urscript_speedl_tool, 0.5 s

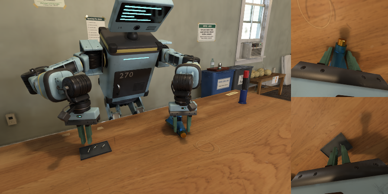R -234 324 539, 0 100 0, -100 0 2, 12. L 143 355 652, -1 100 0, -100 -1 2, 46. Base. Camera 1143, -1 29 96, 100 5 0

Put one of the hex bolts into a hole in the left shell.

speedl(in_tool([0.000, 0.000, 0.000, 0.00, 0.00, 0.00]), a=5) # right
rq_move(226) # right
speedl(in_tool([0.000, 0.001, -0.031, 0.00, 0.00, 0.00]), a=5) # left
rq_move(149) # left
set_base([0.000, 0.000, 0.000])
